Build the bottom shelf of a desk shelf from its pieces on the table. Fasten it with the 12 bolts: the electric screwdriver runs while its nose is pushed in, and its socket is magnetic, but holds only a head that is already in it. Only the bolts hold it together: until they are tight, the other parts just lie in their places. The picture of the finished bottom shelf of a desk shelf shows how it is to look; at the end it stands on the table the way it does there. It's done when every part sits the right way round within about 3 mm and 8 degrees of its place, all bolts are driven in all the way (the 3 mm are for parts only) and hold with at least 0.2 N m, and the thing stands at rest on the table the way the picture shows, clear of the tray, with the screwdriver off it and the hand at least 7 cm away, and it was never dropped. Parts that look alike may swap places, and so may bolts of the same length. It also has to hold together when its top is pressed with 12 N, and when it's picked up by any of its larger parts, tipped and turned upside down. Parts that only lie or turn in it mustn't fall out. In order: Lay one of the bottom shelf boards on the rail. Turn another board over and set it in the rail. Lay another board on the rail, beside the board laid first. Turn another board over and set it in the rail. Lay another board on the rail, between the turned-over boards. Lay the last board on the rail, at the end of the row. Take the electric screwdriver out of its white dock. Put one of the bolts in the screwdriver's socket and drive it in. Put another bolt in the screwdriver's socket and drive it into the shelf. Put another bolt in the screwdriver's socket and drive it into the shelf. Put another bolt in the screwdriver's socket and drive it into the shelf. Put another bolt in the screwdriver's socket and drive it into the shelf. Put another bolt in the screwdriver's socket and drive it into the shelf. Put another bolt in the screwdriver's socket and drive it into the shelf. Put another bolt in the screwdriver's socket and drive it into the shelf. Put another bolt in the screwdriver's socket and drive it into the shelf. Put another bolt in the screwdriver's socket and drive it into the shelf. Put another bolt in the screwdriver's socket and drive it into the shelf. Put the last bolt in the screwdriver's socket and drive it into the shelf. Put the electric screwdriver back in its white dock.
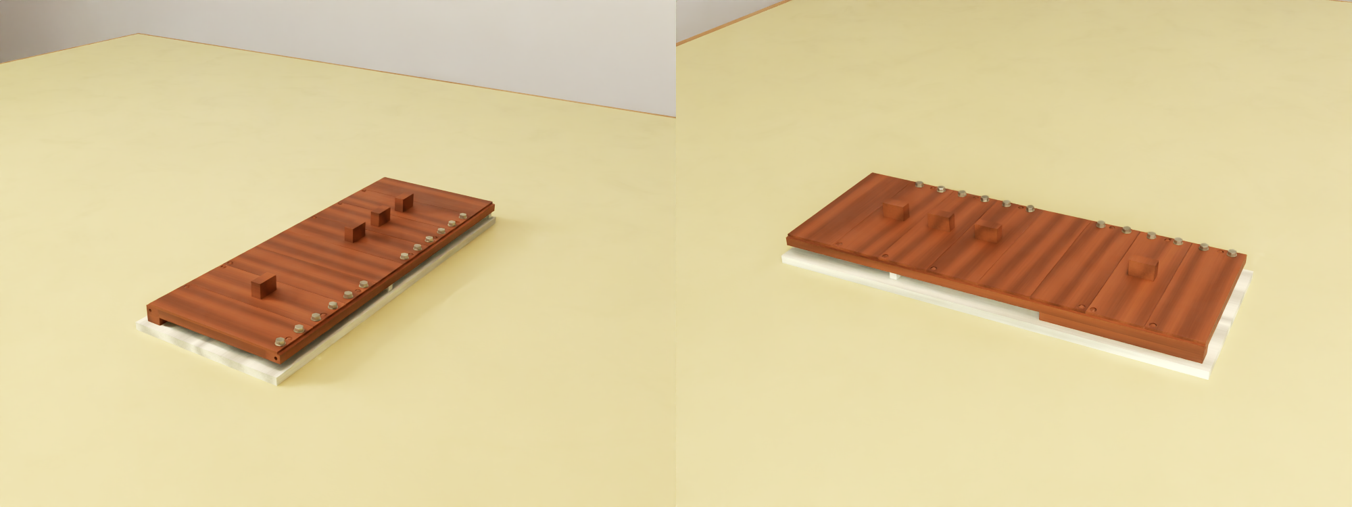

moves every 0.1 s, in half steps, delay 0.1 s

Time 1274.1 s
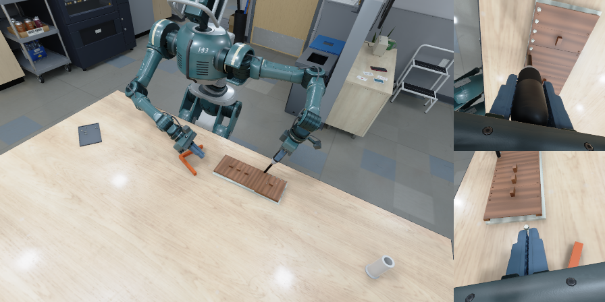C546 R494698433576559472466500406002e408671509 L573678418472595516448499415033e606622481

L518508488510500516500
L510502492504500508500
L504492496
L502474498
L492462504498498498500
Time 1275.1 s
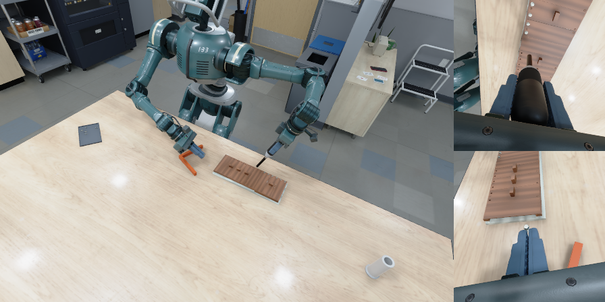C546 R494698433576559472466500406002e408670509 L561668421470595510454495412033e606622483

L406476533486488492500
L406478533486488492500
L406478533486488492500
L404480533486488492500e479514448
L402480533486488492500
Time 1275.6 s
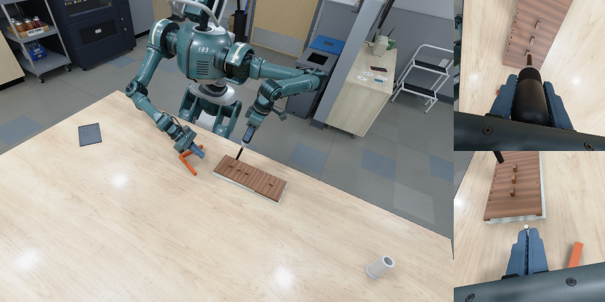C546 R494699433576559472466500406002e408671509 L532661431480598493464486408033e604623476

L404480533486488494500
L404480535486488494500
L406482535486488492500
L410486531486488492500
L428496525488490496500
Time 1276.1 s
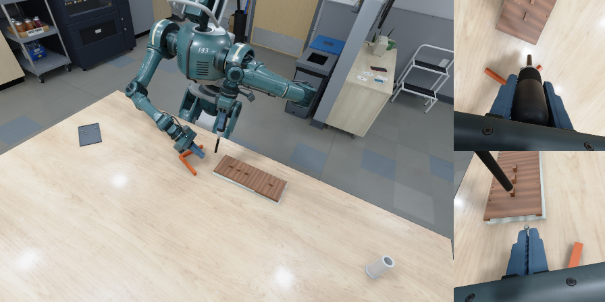C546 R494698433576559472466500406002e408671509 L506657440489597478473475407033e584627450

L450506519492494498500
L476512510
L494512502
L502508500
hold
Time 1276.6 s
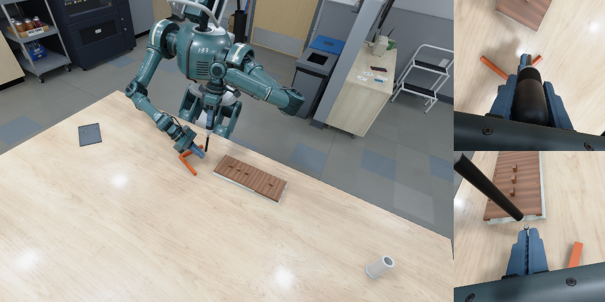C546 R494698433576559472466500406002e408671509 L500659442491596474475472407033e575628444

L500498500
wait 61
L500500500
L500504500
L500510502498502502500
L500514502498504504500
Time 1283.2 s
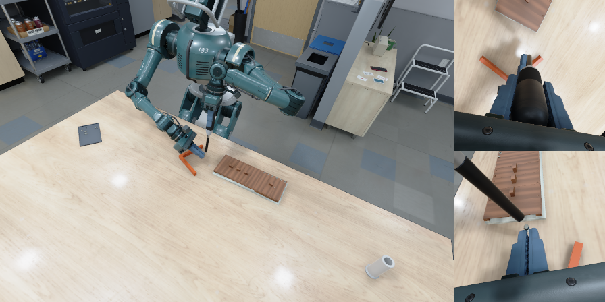C546 R494698433576559472466500406002e408671509 L500660442490596474475472407033e576629445

L500514502500506504500
L500510500
L500506498500504500500
L500502498
L500500496500502498500
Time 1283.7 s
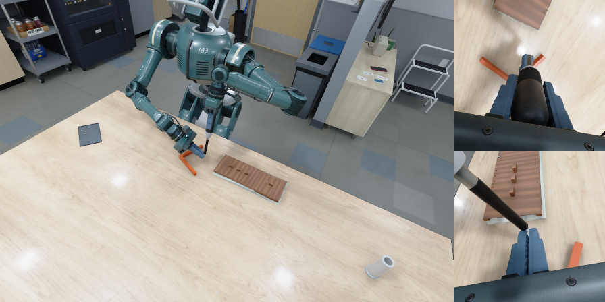C546 R494699433576559472466500406002e408671509 L500663442487596474471471408033e579630446

L498498490504504498500
L496496486510504496500
R500498502 L492494480516502492500
L490494476520502490500
L490496472522502490500
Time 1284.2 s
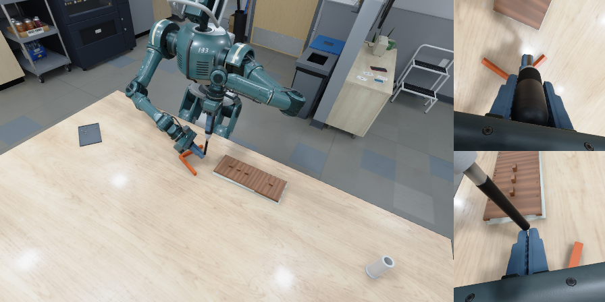C546 R494699433576559472465500406002e408671509 L498663438491598485468483407033e574630443

L490498474520500492500
L492500482514494494500
L496500490508486496500
L498498496504478498500
L500500498502474500500
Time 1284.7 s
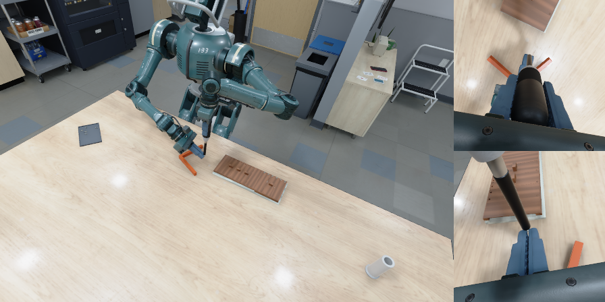C546 R494699433576559472466500406002e408671509 L497662433497600500474499404033e569631440

L500500500500474500500
L500498500500472500500
L500498500500472500500
L500498500500474500500e502492500
L500500500500474500500
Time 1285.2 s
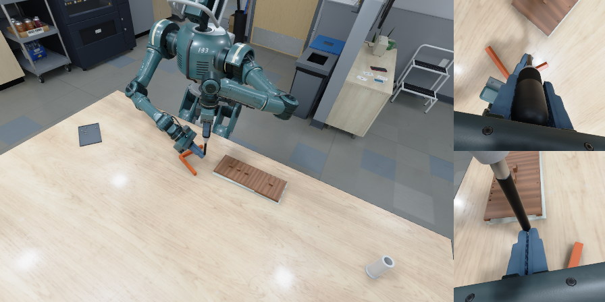C546 R494698433576559472466500406001e408671509 L497662433497600500496500400033e569631440

L500498500500474500500
L500498500500478500500
L500500500500484500500
hold
L500500500500500500500
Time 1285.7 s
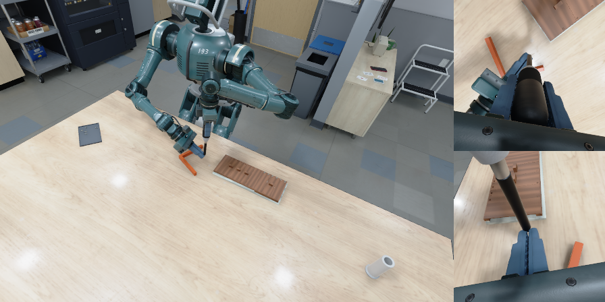C546 R494699433576559472466500406002e407672509 L496662433497600500518501402033e570630440

hold
hold
hold
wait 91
R500500500500500500515
R500500500500500500508
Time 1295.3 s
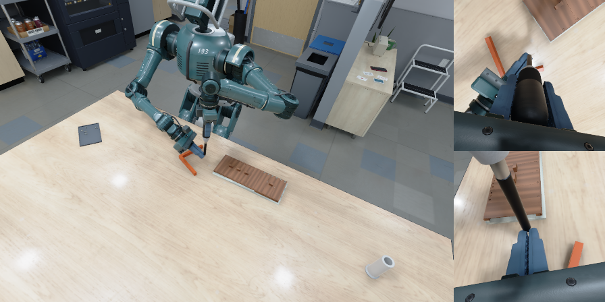C546 R494699433576559472466500406003e407672509 L496663433497600500518501402033e570630440

hold
hold
R496498502 L500496500
R490494504 L500490500
R480490506 L510486500
R466484514502500502500 L532484498
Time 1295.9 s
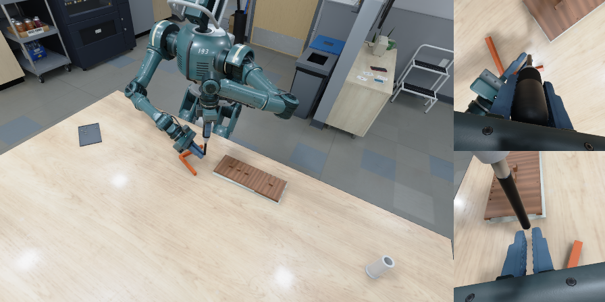C546 R493698433576559472466500406009e405671510 L497662433496600500518501402033e570629441

R446482521508502504500 L558488497500500498500
R428484527516502510500 L578492495
R414490533522504514500 L590496493500498498500
R406492535524506514500 L594502493500498498500
R406494535524506516500 L592506493500498498500
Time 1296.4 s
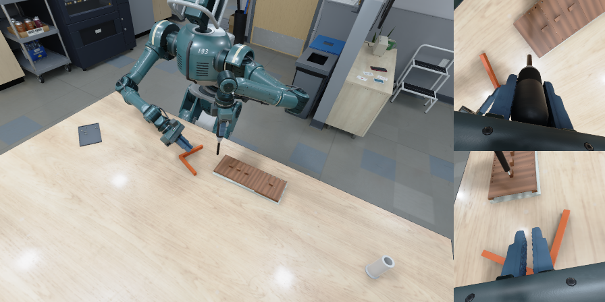C546 R474694440570568478462509408009e391665515 L516660432497600500518500402033e587628453

R406492535524506516500 L592508493500498496500
R404490535524508518500 L592512493
R400494535524508518500 L592518493500498498500
R398496535524508518500 L586522495500498498500
R400500537524510518500 L572526497
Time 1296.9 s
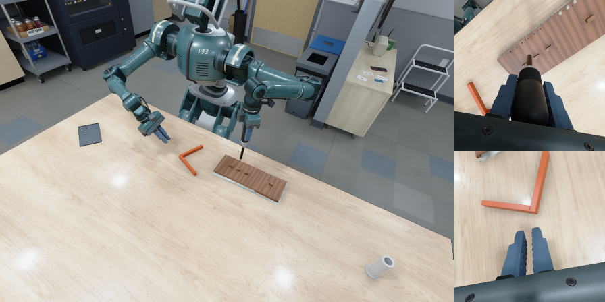C546 R450692449558580488454520413009e380658520 L539663430499600500520500402033e600626470

R398504539522510520500 L552528499500498498500
R402504539522510520500 L528526500
R402504537522510520500 L510522500
R402504535520510522500 L504516500
R402504533518512522500 L502508500
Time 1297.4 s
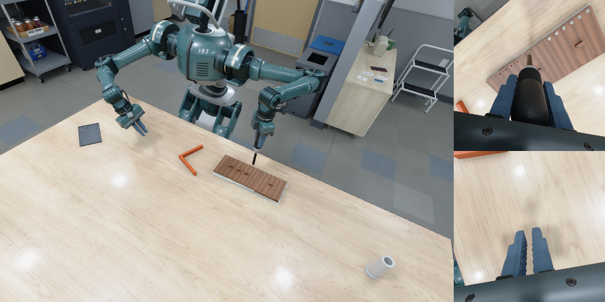C546 R421693460540591502440528425009e370649530 L551671430500600500521500402033e605623480

R402506533518512522500 L500502500
R402508533518512522500
R400510535518512522500
R400510535516510522500
R402510535516510524500
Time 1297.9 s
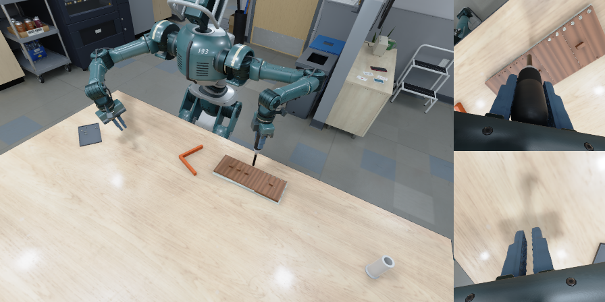C546 R396694468524596513428526436009e366645535 L551672430500600500521500402033e605623481

R406512535516512524500
R404512537514512524500
R402514537512512524500
R402514535512512526500e494484514
R400514535512512526500 Le500498500
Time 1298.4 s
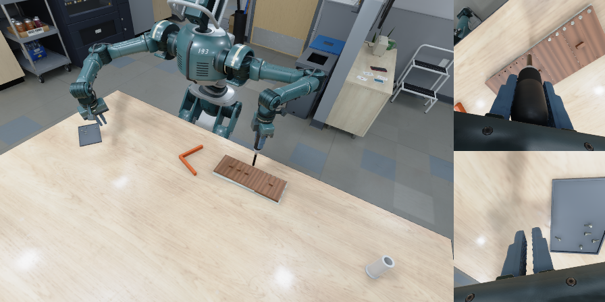C546 R366698479502597525416515448009e362640541 L551672430500600500521500402033e605622481

R400514535512512526500
R410520531510510524500
R432524523506508520500
R458532515504504512500
R480530508502502506500
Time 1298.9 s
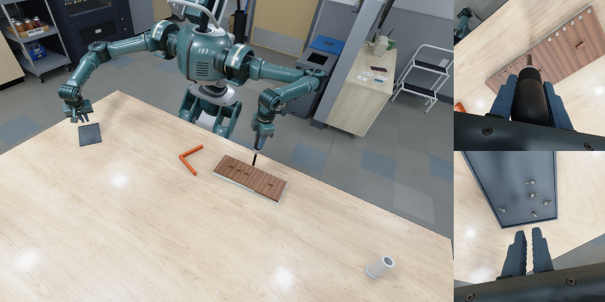C546 R344704487485593534409501458009e362641542 L551672430500600500521500402033e605623481

R494522502
hold
hold
hold
hold
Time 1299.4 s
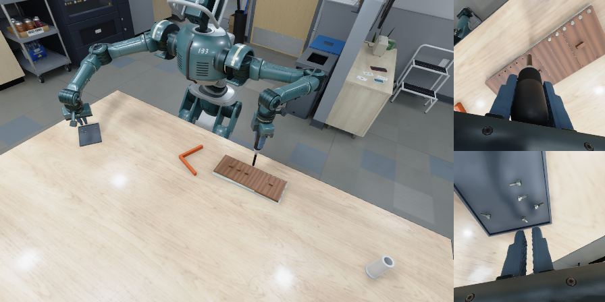C546 R342707488484592535409500458009e362642542 L551672430500600500521500402033e605623481

hold
hold
hold
hold
hold
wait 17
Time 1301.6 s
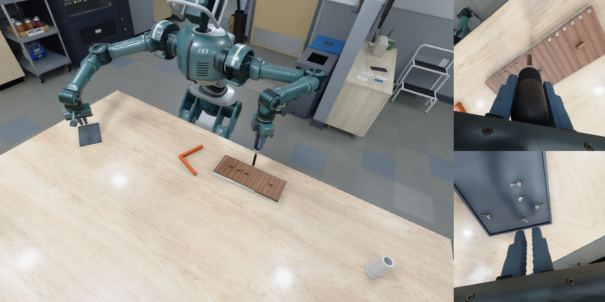C546 R342707488484592535409500458009e362642542 L551672430500600500521500402033e605623481

hold
hold
hold
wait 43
R500502500
R500508500 L500502500
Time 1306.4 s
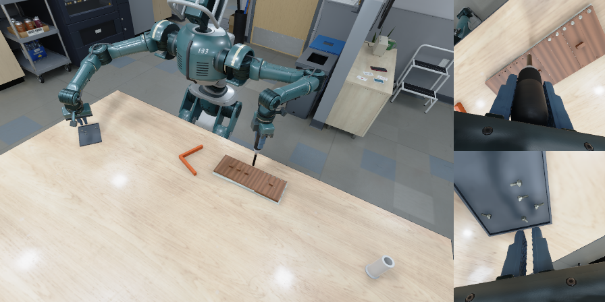C546 R342707488484592535409500458009e362642542 L551672430500600500521500402033e605623481

R502514500 L502506500
R500518502 L502506502
R498518502 L502504502
R498516500 L500504500
R500510500
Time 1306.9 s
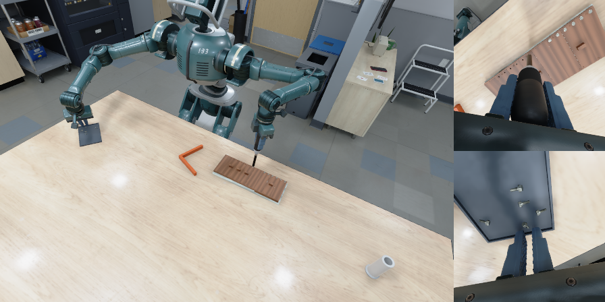C546 R342711488484592535409500458009e363644542 L551674430500600500521500402033e605622481

R500506500 L500500498
R500504500500500500491
L502498502
hold
L500498504
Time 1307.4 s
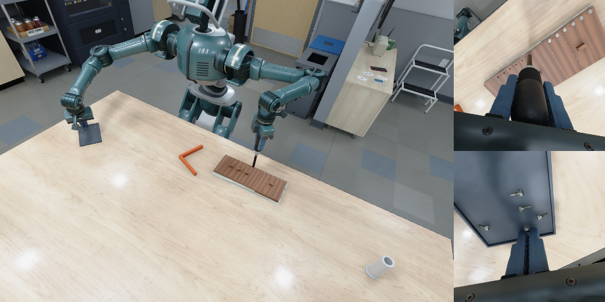C546 R342712488484592535409500458002e363644541 L551674430500600500521500402033e605622481

L498498504
L496498502
hold
L498500498
hold
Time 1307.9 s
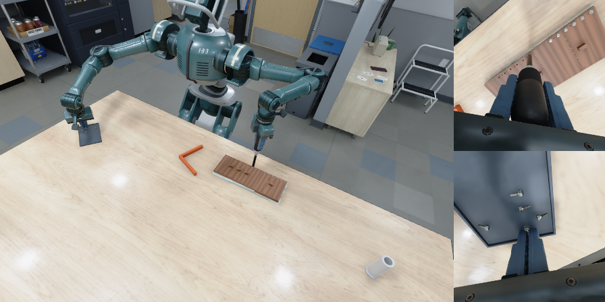C546 R342712488484592535409500458002e363644541 L551674430500600500521500402033e605622481

hold
L500500500
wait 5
L500498500
hold
hold
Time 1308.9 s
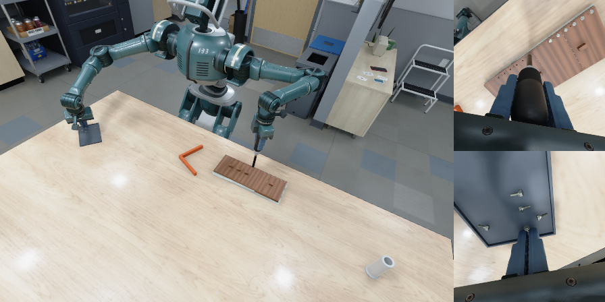C546 R342712488484592535409500458002e363644541 L551675430500600500521500402033e605622481

hold
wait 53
R500500502
R500492502 L500500500
R502482500 L500502500
R514472496498500496500 L502504502
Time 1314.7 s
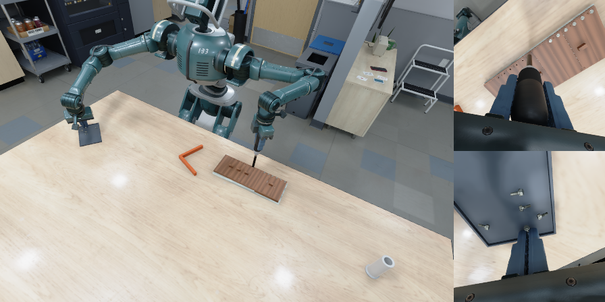C546 R342711488484592535409500458002e363643542 L551675430500600500521500402033e605622481

R532468490496498492500 L500504502
R558472481492494486500 L500506502
R580480473490492480500 L500508500
R592484469488492478500 L502510500
R594484467486492478500 L500510500
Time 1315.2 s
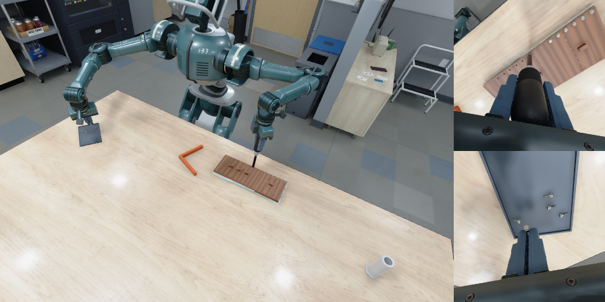C546 R357704483494596528412508453002e362642543 L551676430500600499521499402033e606622482

R594484465486492478500e504500494
R596486465486492478500 L500508500e500502498
R596490465484492480500
R594492465484490480500 L500508498
R594490463484490480500 L500508498
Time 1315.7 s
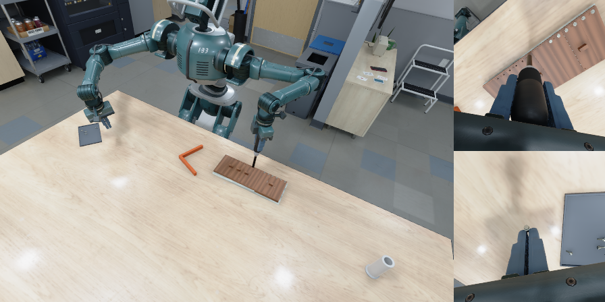C546 R380701475509598516418517446002e363644541 L551676430500600499521499402033e606622481

R596490461484492480500
R596492463482492480500 L502508500
R594494467482492480500
R592496467482492480500 L500508500
R594498465482490482500
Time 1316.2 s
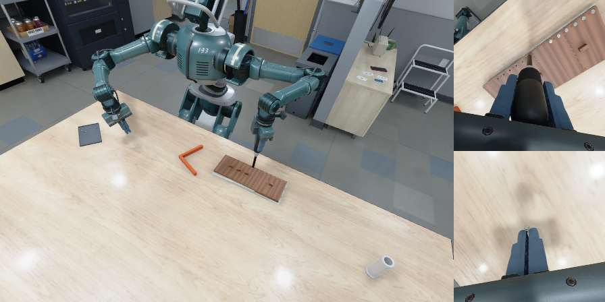C546 R409698464529596501427522435002e368649534 L551676430500600500521500402033e606622481

R594496463480490482500 L500508500
R594496465480492482500
R596496467478494482500 L500508500
R596496467478492484500
R596498463478492484500 L500510500
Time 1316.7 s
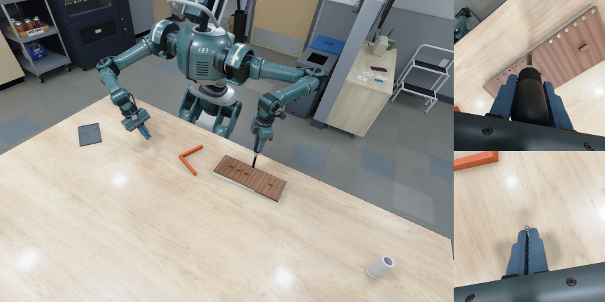C546 R435697455545588486437521425002e374656527 L551677430500600500521500402033e605622481

R594500463480494484500
R594500465478494484500
R594500467478494486500
R594502467478494486500
R592506467476494486500
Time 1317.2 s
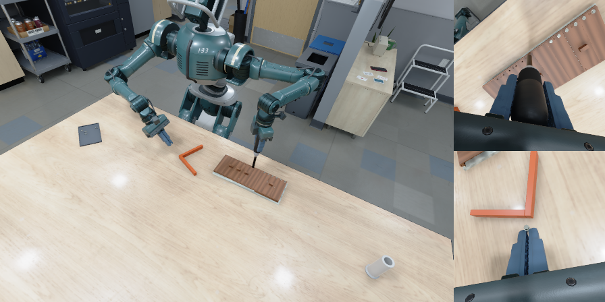C546 R459697446557578475444514419002e383663521 L551677430501600500521499402033e605622481

R592508467476494486500
R588506469478496486500
R578506473480498488500
R564506477482498490500
R544504481488498494500
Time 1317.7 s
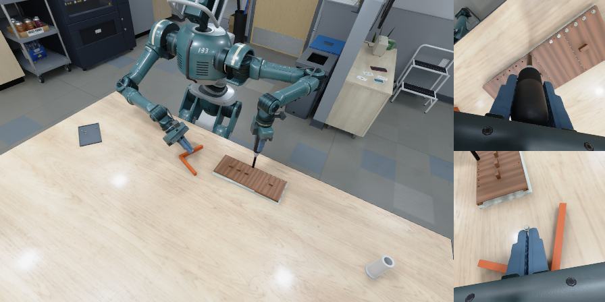C546 R485699437568562462449503414002e398672515 L551677430500600500521500402033e605622481

R528502488492498496500
R512500494
L500508498
hold
hold
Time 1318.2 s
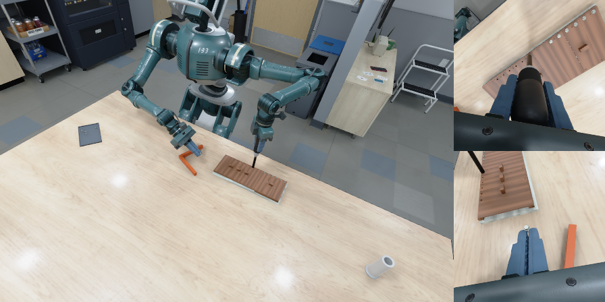C546 R490699435571558460450500413002e401673514 L551677430500600500521500402033e605622481

hold
hold
hold
hold
hold
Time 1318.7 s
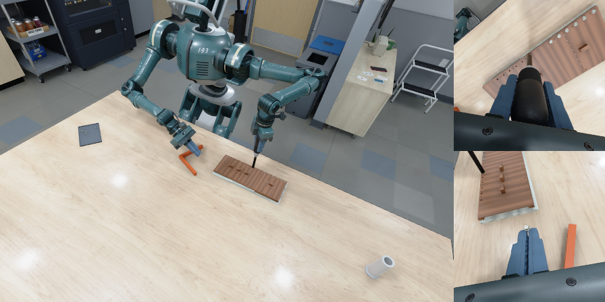C546 R490699435570558460450500413002e401673514 L551677430500600500521500402033e605622481

hold
hold
hold
hold
hold
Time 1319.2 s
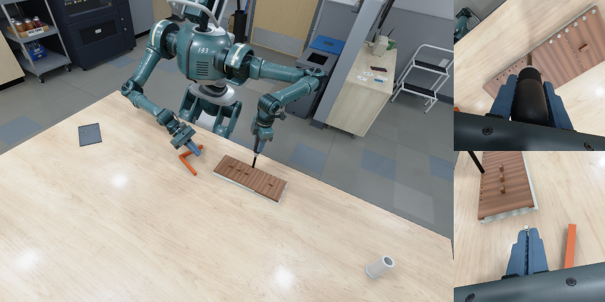C546 R490699435570558460450500413002e401673514 L551677430500600500521500402033e605622481

hold
hold
hold
hold
hold
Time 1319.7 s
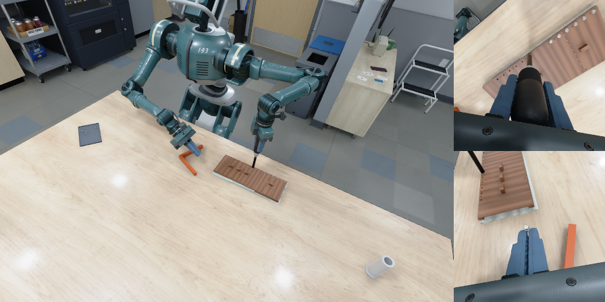C546 R490699435570558460450500413002e401673514 L551677430500600500521500402033e605622481

hold
L500506500
L500504500
L502502500
L502500500500500502500
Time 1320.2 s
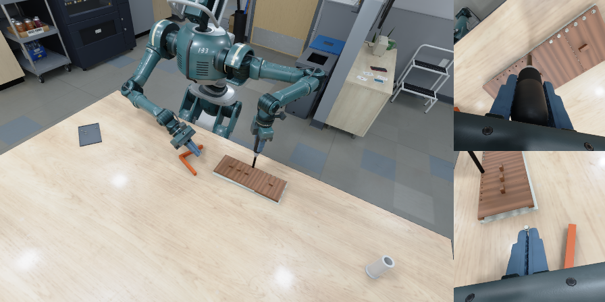C546 R490699435570558460450500413002e401673514 L551677430500600500521500402033e605622481

L508498494504500506500
L516500488508502514500
L524504484512500520500
L530506480514500524500
L532508478516500526500
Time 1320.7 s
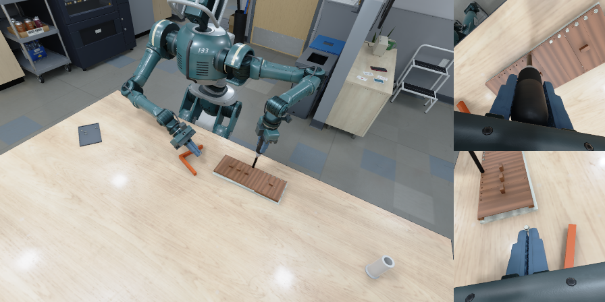C546 R490699435570558460450500413002e401673514 L554676428490599506520508402033e606622483

L534510478516500528500
L530512482512500524500
L522510488510500518500
L514504492506500512500
L508498496502500504500
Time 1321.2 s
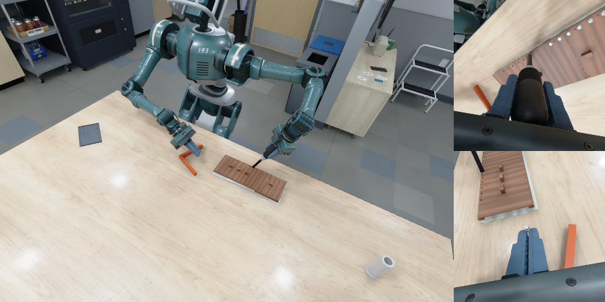C546 R490699435570558460450500413002e401673514 L562678423466592520516527405033e606622483

L502484498
L498468500498500498500
L480460506492504496500
L452460515486508496500
L428462525480512496500
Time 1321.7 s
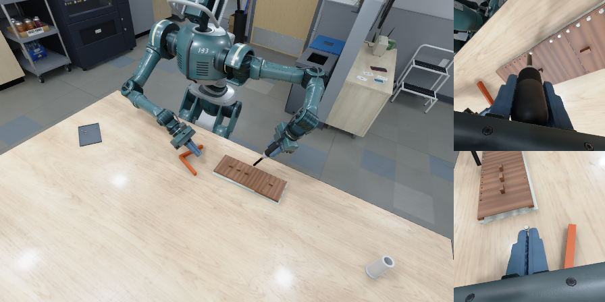C546 R490699435570559460450500413002e401673514 L560672424467593518514523404033e606622484

L414464529478514496500e500508502
Re496494498 L406466531476516494500
L406470529478516494500e490510472
L406470529478516494500
L408476531478518492500
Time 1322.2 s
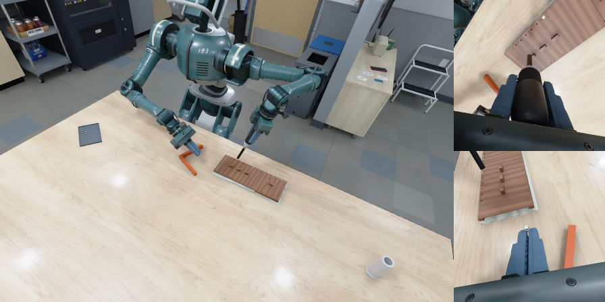C546 R490698435570558460450500413002e400672513 L538664431473596503502504400033e605622481

L406476531476518492500
L406480531478516490500e451506417
L404480531478516490500
L402482529478518490500e409502393
Re500504500 L412490525480516490500
